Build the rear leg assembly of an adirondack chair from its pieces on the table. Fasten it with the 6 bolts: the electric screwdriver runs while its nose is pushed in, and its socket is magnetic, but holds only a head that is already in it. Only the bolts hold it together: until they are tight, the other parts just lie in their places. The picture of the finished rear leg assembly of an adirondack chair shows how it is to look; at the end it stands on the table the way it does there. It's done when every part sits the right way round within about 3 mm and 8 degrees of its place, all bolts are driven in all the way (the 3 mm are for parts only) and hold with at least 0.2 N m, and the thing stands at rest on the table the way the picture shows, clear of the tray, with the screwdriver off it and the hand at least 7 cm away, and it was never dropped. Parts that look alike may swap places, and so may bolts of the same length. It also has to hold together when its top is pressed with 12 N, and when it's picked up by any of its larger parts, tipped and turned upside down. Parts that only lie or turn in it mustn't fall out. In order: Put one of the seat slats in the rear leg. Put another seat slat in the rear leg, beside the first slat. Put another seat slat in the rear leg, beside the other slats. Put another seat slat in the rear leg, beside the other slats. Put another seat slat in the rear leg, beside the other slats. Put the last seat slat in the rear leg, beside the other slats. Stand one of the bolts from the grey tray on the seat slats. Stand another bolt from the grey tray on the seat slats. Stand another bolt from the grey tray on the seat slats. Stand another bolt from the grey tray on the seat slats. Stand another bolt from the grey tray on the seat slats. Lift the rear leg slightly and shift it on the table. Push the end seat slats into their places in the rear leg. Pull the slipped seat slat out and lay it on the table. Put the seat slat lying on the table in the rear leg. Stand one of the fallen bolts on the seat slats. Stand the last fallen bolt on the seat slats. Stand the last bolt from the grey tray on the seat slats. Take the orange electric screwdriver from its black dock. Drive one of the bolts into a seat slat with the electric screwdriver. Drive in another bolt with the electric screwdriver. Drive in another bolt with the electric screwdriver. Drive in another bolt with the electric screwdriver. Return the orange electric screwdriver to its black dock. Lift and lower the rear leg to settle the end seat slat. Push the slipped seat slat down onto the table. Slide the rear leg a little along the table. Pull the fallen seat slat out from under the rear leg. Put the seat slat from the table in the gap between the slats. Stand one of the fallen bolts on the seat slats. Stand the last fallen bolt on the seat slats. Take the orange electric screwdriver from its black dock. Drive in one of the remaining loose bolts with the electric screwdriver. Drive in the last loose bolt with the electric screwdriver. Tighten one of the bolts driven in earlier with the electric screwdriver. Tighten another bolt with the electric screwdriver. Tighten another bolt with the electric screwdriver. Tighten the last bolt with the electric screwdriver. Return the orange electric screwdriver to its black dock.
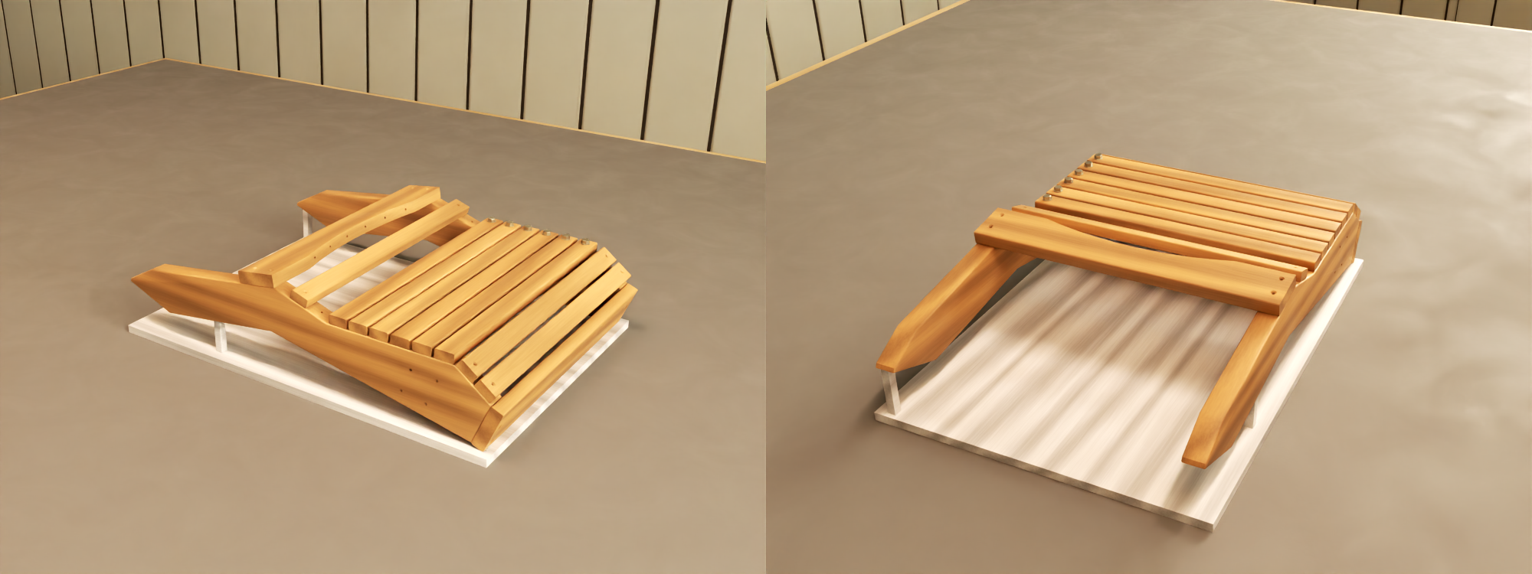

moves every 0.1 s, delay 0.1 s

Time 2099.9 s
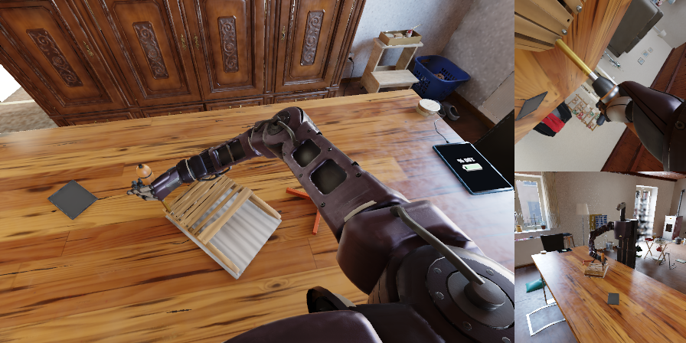C554 R425626334404509527475516405000t516559594i517563605m504534601r490551601l477580590e518573323 E476553

Rr500495499
Rr500495499l505502499
Rm500496498l502500500
Rr500504501
